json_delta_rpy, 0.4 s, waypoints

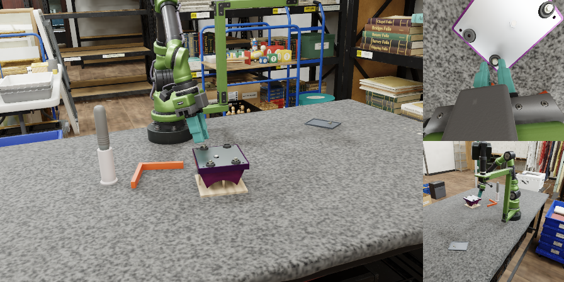R 372 2 117, 20 19 -96, 70 -71 0, 18. Camera 1345 -289 467, -89 29 -34, 33 94 -4

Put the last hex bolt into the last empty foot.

{"arm": {"position": {"x": -25.0, "y": 62.8, "z": 12.0}, "rotation": {"roll": -1.4, "pitch": 1.8, "yaw": -6.4}, "grip": 0.36}}
